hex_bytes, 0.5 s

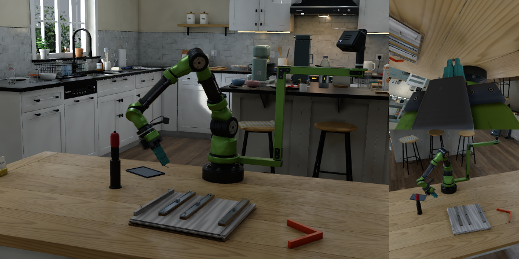R -106 468 1879, 54 83 -13, -31 34 89, 6. Camera 1327, 0 18 98, 100 -2 0

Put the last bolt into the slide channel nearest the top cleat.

9BE3498F9708A6E2C2FFB
